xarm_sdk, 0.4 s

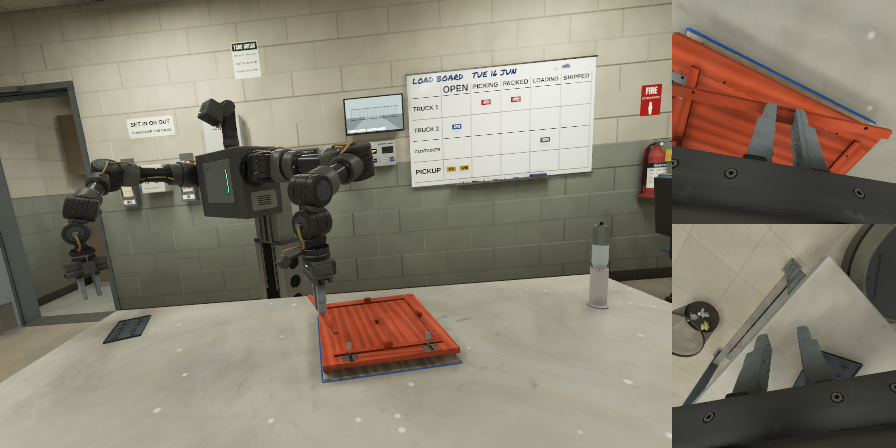R 590 -78 101, 0 1 -100, -100 -10 0, 28. L 259 669 105, 0 0 -100, -48 -88 0, 17. Base. Camera 757 1213 428, -72 -67 -16, -67 74 -9
right.set_servo_cartesian([589.9, -77.7, 101.0, 179.9, 0.4, -84.4])
right.set_gripper_position(214)
left.set_servo_cartesian([258.8, 669.3, 105.0, 180.0, -0.2, -28.7])
left.set_gripper_position(129)
base.move(0.0, 0.0, 0.0)

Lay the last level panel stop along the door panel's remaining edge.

right.set_servo_cartesian([590.5, -77.8, 100.5, 179.9, 0.3, -84.4])
left.set_servo_cartesian([239.6, 675.1, 89.7, 179.9, -0.1, -42.9])
left.set_gripper_position(0)
